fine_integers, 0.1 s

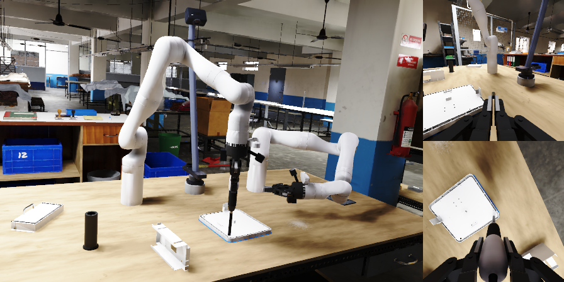R 504 -102 206, -1 2 -100, 87 -50 -2, 34. L 340 188 108, -50 -87 -5, -87 50 0, 3. Camera 1456 -725 551, -86 47 -18, 47 88 8
50443,-10238,20612,-27025,-15629,-40,3417,33970,18797,10795,8430,-14576,8025,257

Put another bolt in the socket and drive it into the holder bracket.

50406,-10256,20047,-27023,-15620,-75,0,33976,18790,10795,8431,-14582,8023,352
